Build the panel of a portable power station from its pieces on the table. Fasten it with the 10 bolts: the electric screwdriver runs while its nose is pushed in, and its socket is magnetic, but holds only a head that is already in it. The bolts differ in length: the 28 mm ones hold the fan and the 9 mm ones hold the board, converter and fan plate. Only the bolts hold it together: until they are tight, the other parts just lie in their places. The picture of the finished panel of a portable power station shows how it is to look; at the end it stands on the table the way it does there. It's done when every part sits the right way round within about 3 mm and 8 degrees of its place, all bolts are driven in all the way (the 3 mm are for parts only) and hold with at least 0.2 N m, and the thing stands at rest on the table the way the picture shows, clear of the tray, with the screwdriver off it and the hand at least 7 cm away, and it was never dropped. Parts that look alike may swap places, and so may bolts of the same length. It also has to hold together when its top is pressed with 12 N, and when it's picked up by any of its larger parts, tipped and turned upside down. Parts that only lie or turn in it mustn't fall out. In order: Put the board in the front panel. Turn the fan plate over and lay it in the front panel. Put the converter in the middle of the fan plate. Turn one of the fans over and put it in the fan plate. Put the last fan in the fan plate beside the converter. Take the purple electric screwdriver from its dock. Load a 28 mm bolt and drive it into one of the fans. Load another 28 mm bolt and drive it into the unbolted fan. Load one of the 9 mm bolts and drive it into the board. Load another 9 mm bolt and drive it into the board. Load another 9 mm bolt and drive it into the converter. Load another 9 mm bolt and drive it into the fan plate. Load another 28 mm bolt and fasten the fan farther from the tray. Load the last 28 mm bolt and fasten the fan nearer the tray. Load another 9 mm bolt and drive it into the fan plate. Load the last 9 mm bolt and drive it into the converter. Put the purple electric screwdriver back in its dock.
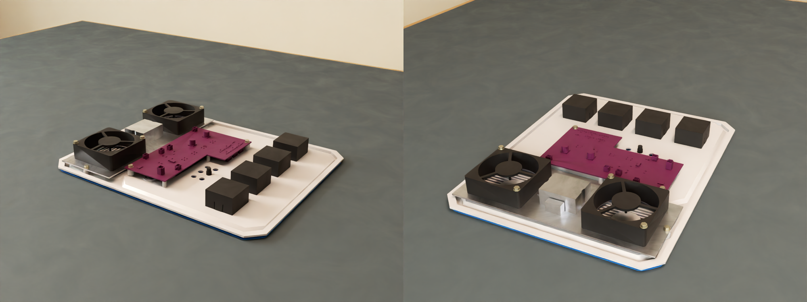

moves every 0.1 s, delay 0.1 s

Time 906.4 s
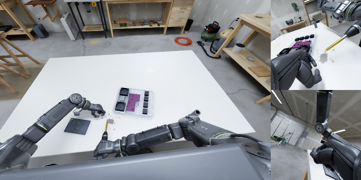C554 R455651252430564468429431517000t531555585i517532558m504529560r493524558l482524558e571618277 L445666308513592464406500465002t514471590i515449591m505463561r492465553l482468548e400603250 E494554

R498465558481515508500 L511489535506489502500m500500501l500500501
R499467561482515507500 L514491536506488502500r500500501
R500468562483515507500l499510479 L515492536507487502500r500501502l500499502
R502470563483514507500 L516493536507487502500
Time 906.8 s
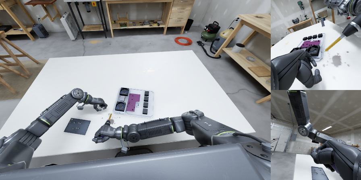C554 R454640269421552468439433542000t531555585i517532558m505529560r493524558l482524558e574615281 L448663319515594470411500455002t515472590i515449591m505463562r492465554l482468549e402602254 E494554

R503472564483514507500e503487516 L515494536508487503500r500501501
R504473565483514506500r498511487 L516495535508487503500
R504474565484514506500 L515495535508487503500
R506475565484514506500t498502499 L516495535507487502500
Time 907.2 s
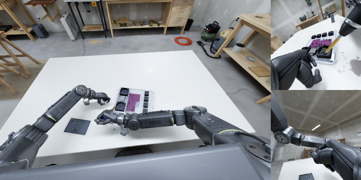C554 R454631289413540471451439562000t531555585i517532558m505529560r493524558l482524558e575611285 L452661331516596479418502443002t515472590i515449591m505463562r492466556l482467550e405603258 E494554

R507477565484513506500e500489512 L515495535507487502500
R508478565484513506500 L516495535507486502500
R509480566485513505500 L516495535508486502500
R511481566485513505500e497490510 L516495534508486503500
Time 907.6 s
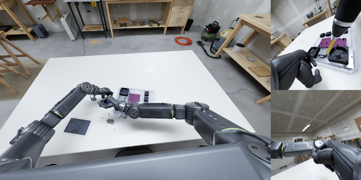C554 R456624310407529477464449578000t531555585i517532558m505529560r492524558l482524558e575608289 L457660342516598488426504433002t515472590i515449591m505463562r492466556l482467550e410604263 E494554

R512482567485513505500 L516494534508487503500
R514483567485513505500t498503499 L516494534508487503500
R514485567484513505500e494490512 L515495535507487503500
R515488567485513505500 L516495536508487502500
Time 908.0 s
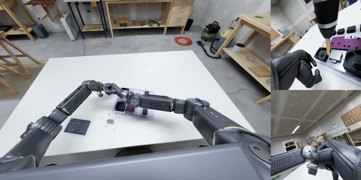C554 R459618330403521485478461590000t531555585i517532558m505529560r492524558l482524558e574605292 L461659353515599498436508423002t515472590i515449591m505463562r492466556l482467550e415605267 E494554

R516490567485513505500 L516495535507487502500
R516490566485513505500 L516495535508487502500
R517492566485513505500 L515495533507487503500
R519493566484513505500r499511486e484486513 L515495532507487503500
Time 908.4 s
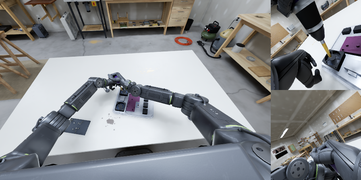C554 R463615351401513495492476597000t531554586i517532558m505529560r492524558l482524558e572601296 L465658365513599507447512416002t515472590i515449591m505463562r492466556l482467550e422604273 E494554

R518499561486512504500l499511478 L514497529506489503500
R516510550488510503500 L512501524506490502500
R512520535492507501500 L509505519505492502500
R507524520 L506509512
